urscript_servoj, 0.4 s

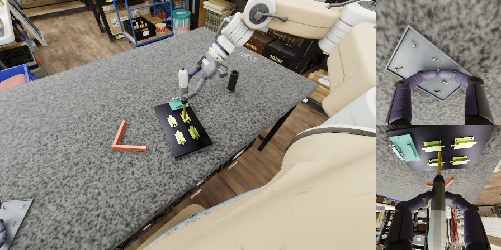R joints 98 69 -91 102 -58 25 -26, 435 -296 180, 23 61 -76, -93 38 2, 20, tips 0 -18 146, 0 18 145. L joints 92 42 -111 85 -68 1 140, 425 348 2, 1 0 -100, -99 -12 -1, 1, tips 0 9 130, 0 -9 131. Torso joints 441. Base. Head -37 52. Camera 87 -46 543, 49 -37 -79, -60 -80 0
servoj([1.7022, 1.2017, -1.5873, 1.7742, -1.0210, 0.4318, -0.4564]) # right
rq_move(215) # right
set_thumb([0.000, -0.018, 0.146]) # right
set_index([0.000, 0.018, 0.145]) # right
servoj([1.5974, 0.7296, -1.9372, 1.4788, -1.1915, 0.0226, 2.4450]) # left
rq_move(253) # left
set_thumb([0.000, 0.009, 0.130]) # left
set_index([0.000, -0.009, 0.131]) # left
set_torso([0.441])
set_base([0.000, 0.000, 0.0000])
set_head([-0.6460, 0.9069])

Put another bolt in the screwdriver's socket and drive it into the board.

servoj([1.7034, 1.2016, -1.5869, 1.7736, -1.0223, 0.4330, -0.4564]) # right
rq_move(245) # right
set_thumb([0.000, 0.016, 0.126]) # right
set_index([0.000, -0.027, 0.117]) # right
servoj([1.5941, 0.7277, -1.9380, 1.4732, -1.1884, 0.0226, 2.4416]) # left
rq_move(255) # left
set_thumb([0.000, 0.005, 0.128]) # left
set_index([0.000, -0.002, 0.127]) # left
set_base([0.000, 0.000, -0.0002])
